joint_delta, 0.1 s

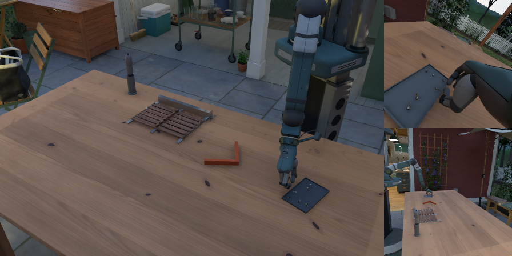R joints -41 63 102 -26 25, 479 405 27, -9 26 -96, 93 37 2, 3, tips 18 33 105, 18 60 108, 7 43 72. Torso joints 711. Base. Camera 1239 1015 880, -43 -71 -55, -85 52 -1

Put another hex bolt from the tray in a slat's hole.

R500500500500500501t500500500i500501501m500501502 B500500500
